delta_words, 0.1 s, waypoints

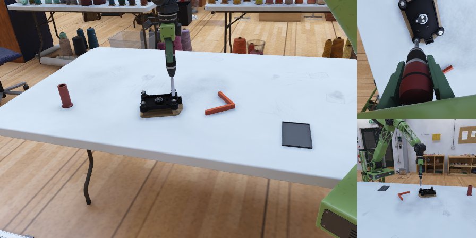R -57 423 1117, -2 100 -1, 5 1 100, 38. Base. Camera 653, -3 52 85, 100 7 0

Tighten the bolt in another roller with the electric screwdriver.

R up 1 tipright 1 close 38 B500500500
